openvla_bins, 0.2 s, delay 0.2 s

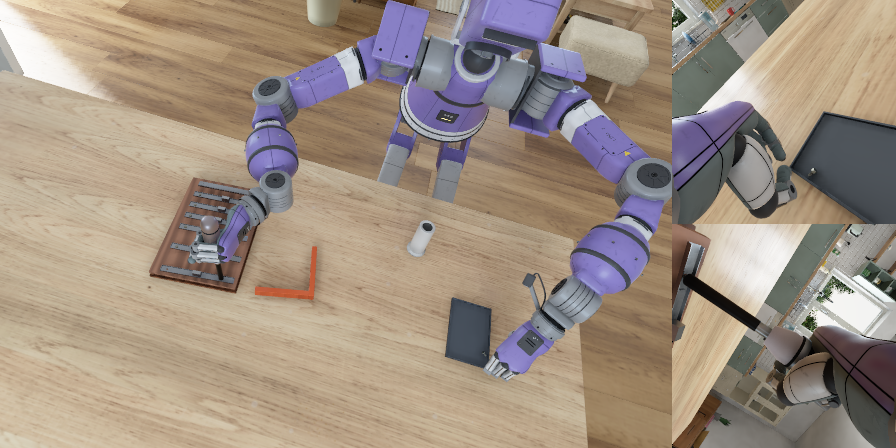R -300 47 841, -98 10 -15, 16 84 -52, 0, tips 35 64 102, 20 38 68, 6 37 67, -9 34 62. L 337 299 930, -17 60 79, 72 -47 51, 1, tips 18 -35 106, 19 -59 107, 6 -44 74, -10 -40 66. Base. Camera 902, 13 -58 -81

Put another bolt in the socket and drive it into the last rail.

128 129 126 129 124 123 0 128 128 128 128 128 128 128 128 128 128 128 128 128 128 128 128 128 128 2 128 128 128 128 128 128 128 128 128 128 128 128 128 128 128
